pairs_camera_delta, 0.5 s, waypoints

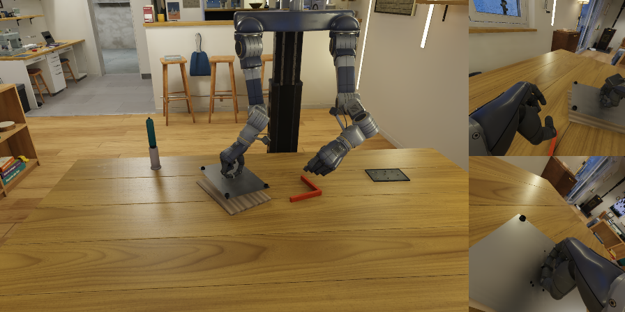R -10 82 1223, -3 91 41, -87 18 -46, 0, tips 18 36 107, 19 54 108, 6 45 62, -10 43 56, -21 42 51. L 243 39 1087, -59 54 60, 49 -35 80, 14, tips 17 -26 106, 17 -67 107, 7 -44 74, -10 -40 66, -22 -39 59. Base. Camera 677, -2 -90 -44

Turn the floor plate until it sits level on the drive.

R: position x=+0 y=+3 z=+1 grip=+1 thumb thumb_x=+2 thumb_y=+17 thumb_z=-11 index index_x=+4 index_y=-18 index_z=-16 middle middle_x=+0 middle_y=-1 middle_z=+1 ring ring_x=+0 ring_y=+0 ring_z=+0 little little_x=+1 little_y=-1 little_z=+1 | L: position x=+0 y=+0 z=+1 rotation rx=-0.2 ry=+0.0 rz=-0.5 grip=-1 thumb thumb_x=+0 thumb_y=+0 thumb_z=+0 index index_x=+0 index_y=+0 index_z=+0 middle middle_x=+0 middle_y=+0 middle_z=-1 ring ring_x=+0 ring_y=+0 ring_z=+0 little little_x=+0 little_y=+0 little_z=+0 | base forward=+0 left=+1 turn_left=+0.0
